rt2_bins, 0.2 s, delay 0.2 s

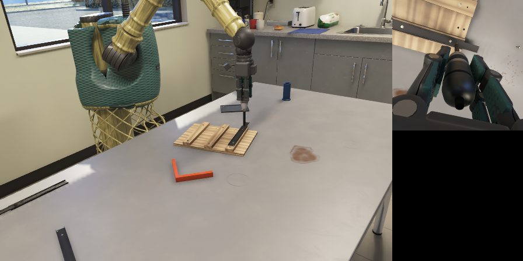R 735 -444 942, 1 2 -100, 21 98 2, 33. Base. Camera 831 -1717 1374, -22 88 -42, 98 21 -6

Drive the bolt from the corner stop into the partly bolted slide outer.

0 128 128 128 128 128 128 203 128 128 128
